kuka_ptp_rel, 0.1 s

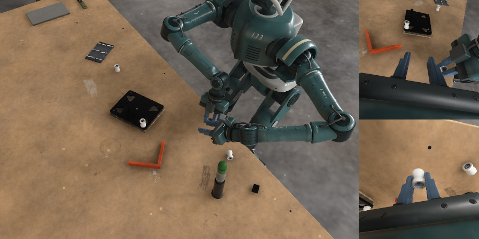R joints 95 -3 -106 100 -104 71 -96, 371 117 76, 25 11 -96, -38 92 0, 24. L joints 82 75 -93 111 -42 39 -65, 451 185 173, 26 -83 -49, -95 -30 1, 36. Torso joints 324. Base. Camera 988 813 1256, -34 -52 -78, -83 55 0

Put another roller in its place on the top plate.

R: PTP_REL {A1 1.09, A2 0.86, A3 1.13, A4 -0.13, A5 1.75, A6 1.06, A7 -1.06}
R: GRIP(15.2)
L: PTP_REL {A1 -0.63, A2 1.89, A3 1.03, A4 -1.87, A5 1.94, A6 3.24, A7 -2.75}
